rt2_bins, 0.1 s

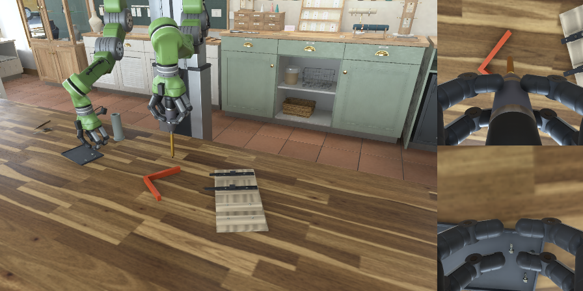R 442 -65 27, -9 1 -100, 8 100 0, 10, tips 18 -13 131, 18 13 131, -18 13 131, -18 -13 131. L 485 332 222, -7 -8 -99, -7 99 -8, 13, tips 18 16 129, 18 -13 129, -18 -12 129, -18 14 129. Base. Camera 1219 852 589, -80 -39 -46, -43 90 -1

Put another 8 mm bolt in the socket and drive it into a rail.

0 128 128 128 128 128 128 235 128 128 128 128 128 128 128 128 128 128 128 128 121 143 125 130 126 124 255 128 128 128 128 128 128 128 128 128 128 128 128 128 128 128
